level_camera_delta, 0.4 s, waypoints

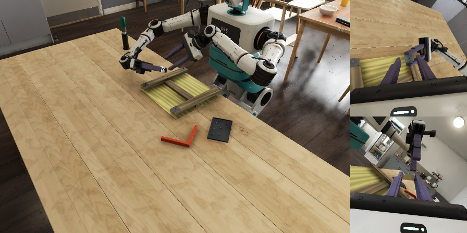R -71 684 1164, 81 -15 -57, -55 -54 -63, 37. L -33 636 1147, -76 64 11, -35 -54 76, 50. Base. Camera 839, 0 65 76, 100 1 0

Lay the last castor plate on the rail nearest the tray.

R500500500500500500463 L489523511500500500481 B500500500
